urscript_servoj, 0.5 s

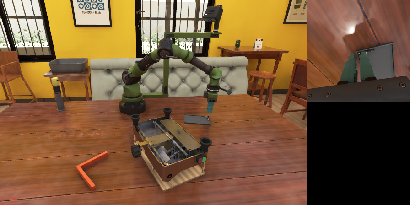R joints -37 49 48 90 -60 70 -173, 166 445 50, -1 0 -100, 94 -34 -1, 13. Camera 1075 -6 535, -90 12 -42, 13 99 1
servoj([-0.6524, 0.8608, 0.8457, 1.5638, -1.0453, 1.2280, -3.0140])
rq_move(220)

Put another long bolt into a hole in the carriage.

servoj([-0.6837, 0.9668, 0.8481, 1.4790, -1.1295, 1.2458, -3.0127])
